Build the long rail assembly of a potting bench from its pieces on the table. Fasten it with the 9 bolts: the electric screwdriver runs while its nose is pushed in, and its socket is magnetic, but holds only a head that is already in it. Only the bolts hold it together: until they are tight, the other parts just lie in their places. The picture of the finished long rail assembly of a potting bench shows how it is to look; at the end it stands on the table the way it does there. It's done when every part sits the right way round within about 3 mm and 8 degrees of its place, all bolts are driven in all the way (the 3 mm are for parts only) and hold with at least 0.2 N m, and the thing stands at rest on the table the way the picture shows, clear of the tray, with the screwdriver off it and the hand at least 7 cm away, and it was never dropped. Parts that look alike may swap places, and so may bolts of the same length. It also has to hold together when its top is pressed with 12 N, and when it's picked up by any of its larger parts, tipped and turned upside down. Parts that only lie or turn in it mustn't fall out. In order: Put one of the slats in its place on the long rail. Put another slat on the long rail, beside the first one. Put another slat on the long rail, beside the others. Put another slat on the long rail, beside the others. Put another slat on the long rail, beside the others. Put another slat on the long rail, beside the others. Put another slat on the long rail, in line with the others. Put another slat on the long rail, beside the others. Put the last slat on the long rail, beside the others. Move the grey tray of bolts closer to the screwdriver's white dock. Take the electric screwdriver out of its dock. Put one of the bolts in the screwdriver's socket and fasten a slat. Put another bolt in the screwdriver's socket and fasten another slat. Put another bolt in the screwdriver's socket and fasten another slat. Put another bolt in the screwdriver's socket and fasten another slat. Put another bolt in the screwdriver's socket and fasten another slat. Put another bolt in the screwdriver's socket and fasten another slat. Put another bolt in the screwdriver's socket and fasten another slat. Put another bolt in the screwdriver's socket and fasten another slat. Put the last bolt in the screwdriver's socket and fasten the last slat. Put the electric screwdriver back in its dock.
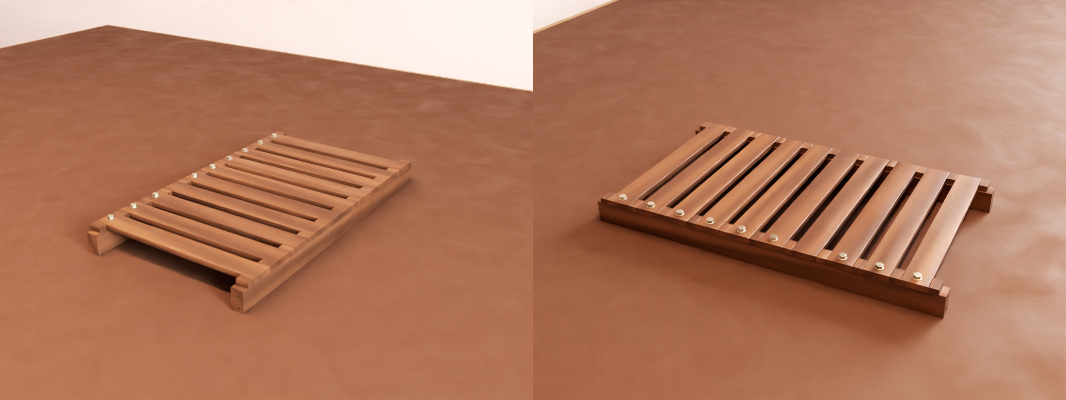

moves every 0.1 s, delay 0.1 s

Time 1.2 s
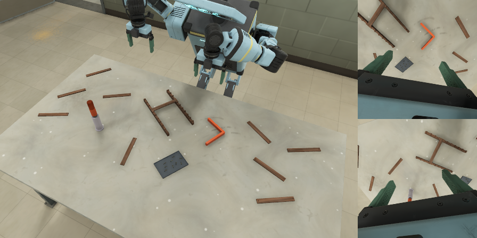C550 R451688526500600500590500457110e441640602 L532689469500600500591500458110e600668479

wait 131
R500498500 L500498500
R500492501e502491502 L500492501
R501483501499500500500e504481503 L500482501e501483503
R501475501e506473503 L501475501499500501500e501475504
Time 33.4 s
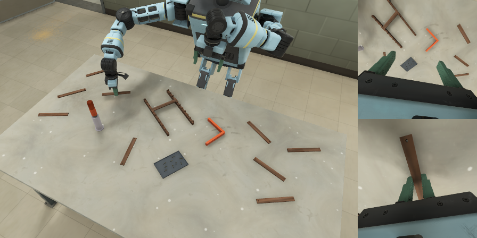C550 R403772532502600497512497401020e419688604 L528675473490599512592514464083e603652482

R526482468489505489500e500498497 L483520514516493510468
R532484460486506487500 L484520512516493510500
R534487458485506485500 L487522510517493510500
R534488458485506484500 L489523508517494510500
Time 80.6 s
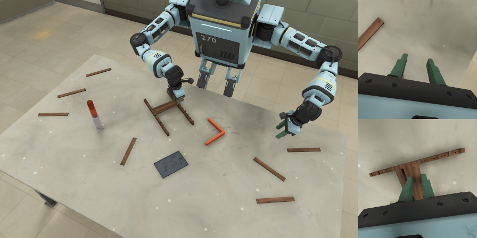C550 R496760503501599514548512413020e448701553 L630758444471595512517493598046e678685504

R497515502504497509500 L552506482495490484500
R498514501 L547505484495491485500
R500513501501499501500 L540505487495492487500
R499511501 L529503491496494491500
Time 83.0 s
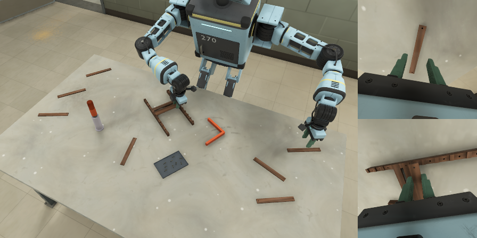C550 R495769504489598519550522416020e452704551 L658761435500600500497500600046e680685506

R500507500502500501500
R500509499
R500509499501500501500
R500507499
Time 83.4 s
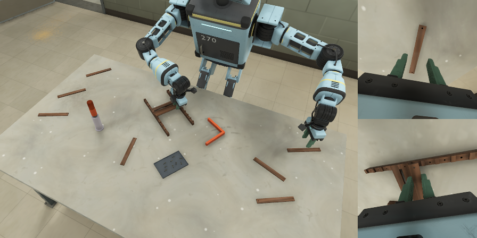C550 R495772503488597521549525416020e454706550 L658761435500600500497500600046e680685506

R500505499
R501503499
R501501499
R501501499499500499500
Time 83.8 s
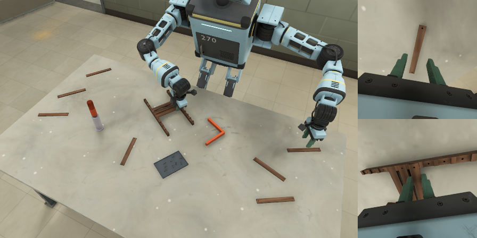C550 R495774503487597522549525416020e454707550 L658761435500600500497500600046e680685506

R501501499498500498500
R500502500498500498500
R500502500498500499500
R500501500498500499500
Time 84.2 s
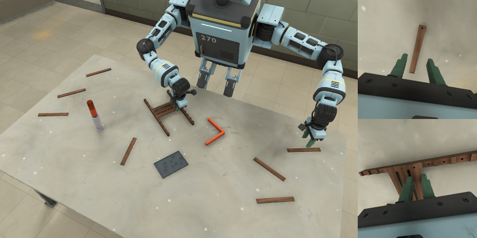C550 R495774503489598519549522416020e453707551 L658761435500600500497500600046e680685506

R500502500
hold
hold
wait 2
R500501500500500500514
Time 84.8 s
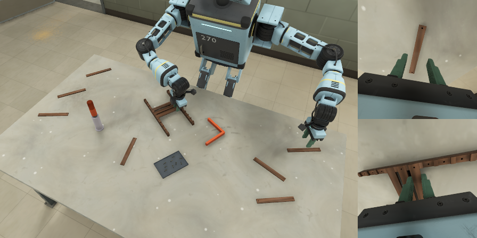C550 R495774503490598518549520416020e453707552 L659761435500600500497500600046e680685506

R500501500500500500507
hold
hold
R500500500 L500500500
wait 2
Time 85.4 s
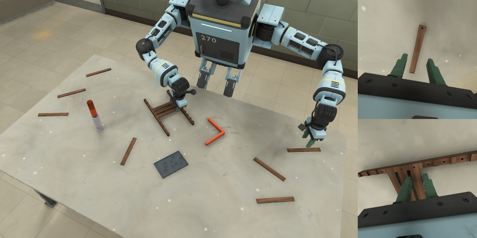C550 R495775503490598518549520416027e453707552 L658761435500600500497500600046e680685506

hold
R500499500500500500519
R500495499499500500500e498494499
R500490498499500499500
R498482498498500498500
R496475498496500498500
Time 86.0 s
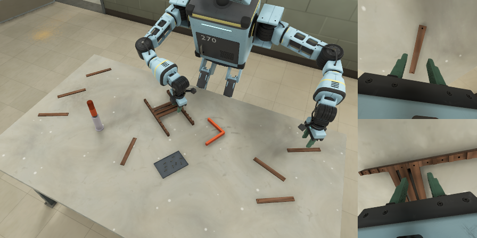C550 R495770502491598516550518415046e451705552 L658762435500600500497500600046e680685506

R493471497494501497500
R493471497494501497500
R494476498495500497500
R497483499496500498500
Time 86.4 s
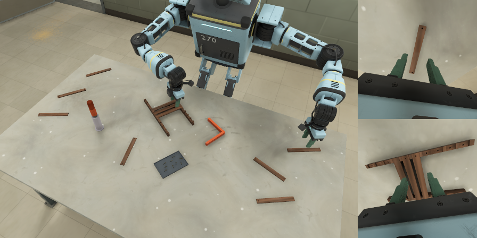C550 R492758501496600507550509414046e445700556 L658761435500600500497500600046e680685506

R499492500498500499500
hold
R500500500
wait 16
L500501500500500500490
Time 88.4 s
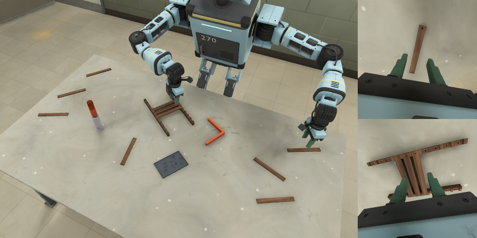C550 R492756501497600506550507414046e444699557 L658761435500600500497500600046e680685506

L501504500
L503508500
L505513500
L506517500
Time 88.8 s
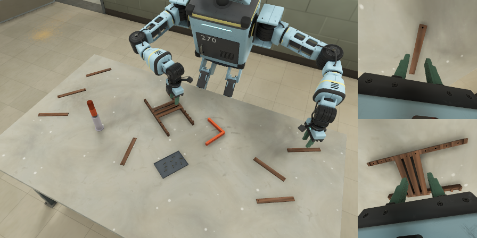C550 R492756501497600506550507414046e444699557 L660765435500600500497500600036e679686506

L506520500
L505522500500499500500
L504521501
L503519501
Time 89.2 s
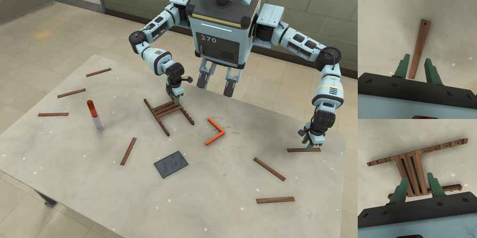C550 R492756501497600506550507414046e444699557 L662774435500600500496500600036e678689504

L502516500
L501512500
L500508500
L500505500
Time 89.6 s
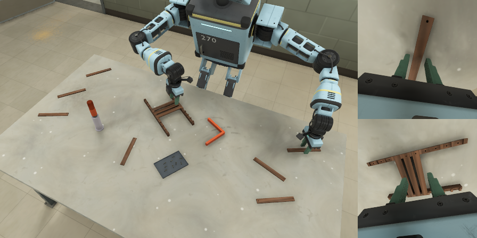C550 R492756501497600506550507414046e444699557 L662779435500600500496500600036e677690503

hold
hold
L500500500500500500464
hold
hold
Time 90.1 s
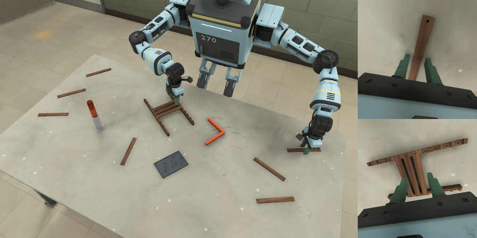C550 R492756501497600506550507414046e444699557 L662780436500600500496500600023e676691503

hold
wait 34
R500500500500500500503
R502499500499500499500 L500497500
R504498499499501497495 L500493500
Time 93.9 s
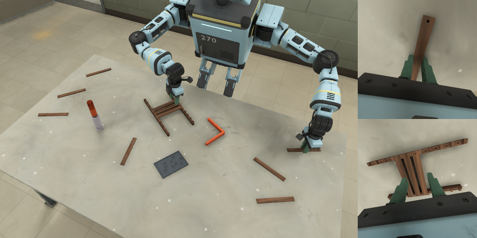C550 R492756501497600506550507414048e444699557 L662780435500600500496500600020e676691503

R507496497497502493500 L498486500
R511494494496503490500e495501506 L496481501501501501500
R515492493495504487500 L488478505502503504500
R519491492493505485500 L479478507503505508500
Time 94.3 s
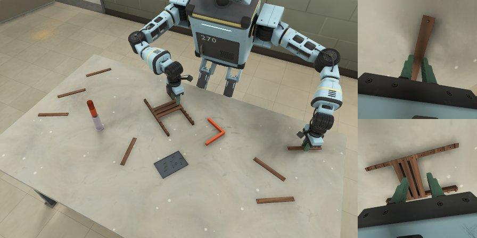C550 R496754499508600501547497412043e442700559 L661773436499600500497500600020e678688505

R520491492493505484500 L468481510505508512500
R519489491493505484500 L458484512506510516500e498495498
R519489491494505483500 L451487513506512518500
R520489491494505483500 L448488514505512519500
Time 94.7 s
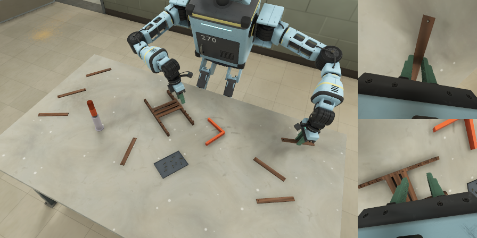C550 R505749496531594489537477410043e440704563 L646765440480598508511494599020e678686504

R520490492494504483500 L449489516505512519500
R519487492494504483500 L449487515504511520500
R519488492495504483500 L449488515503511521500
R518488492495504483500 L449488515502510521500
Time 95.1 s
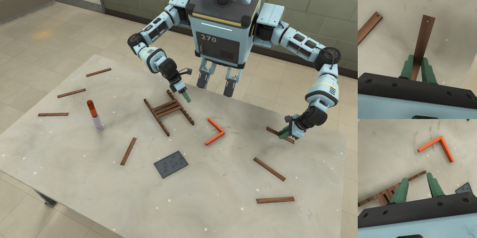C550 R513745492553582479523462410043e440710567 L623760447455587520530494595020e676688502

R518488492495504482500 L449487514502510521500e492505492
R518488491495504482500e501516506 L449486513501509521500
R518488491495504483500 L449485512500509522500
R518485491495503483500 L450485513500508522500
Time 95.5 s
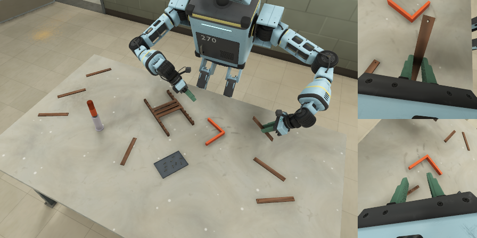C550 R521739488571564470506452413043e441717569 L601754453434569530545504589020e672692499

R518487492495503482500 L450486513500507522500
R517488492496503482500 L450485513499506522500
R516487492496503482500 L450486513498506522500e484515491
R517485493496502482500 L450487513498505523500
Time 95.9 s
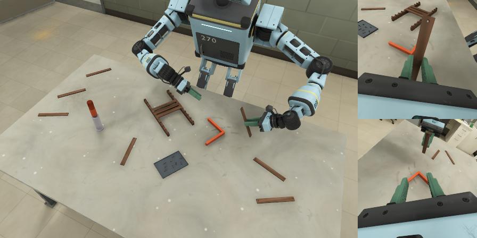C550 R529734485584541464489447416043e446726571 L579748458419545537550521584020e666698495

R517486493496502482500 L452487513498504523500
R517487492496502482500 L454487513498503523500
R515489493496502483500 L459488512498502521500
R513489494497502486500 L464489511498501518500
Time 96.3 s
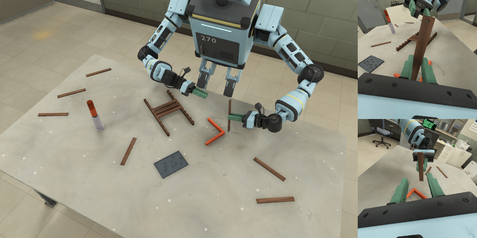C550 R536727482590515459472448420043e455736572 L558742464411517541545541580020e657709492

R510491496498501489500 L473492509498501514500e483514498
R506494497498500492500 L481495506499501509500
R503497499499500496500 L490497503500500505500
R502500500
